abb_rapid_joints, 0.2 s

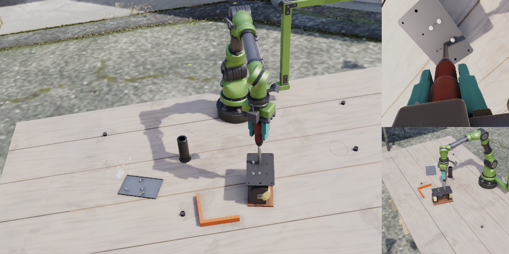R joints -6 18 -8 85 -24 91 11, 432 0 240, 1 0 -100, -65 -76 -1, 35. Camera 1516 -245 1210, -77 2 -64, 11 99 -11
MoveAbsJ [-6.2,18.0,-8.0,85.5,-24.4,90.9,11.3], vmax, fine, tool0;
g_MoveTo 34.5;

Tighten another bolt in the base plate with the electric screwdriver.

MoveAbsJ [-6.2,18.3,-8.0,86.3,-24.1,90.0,11.7], vmax, fine, tool0;
g_MoveTo 24.9;
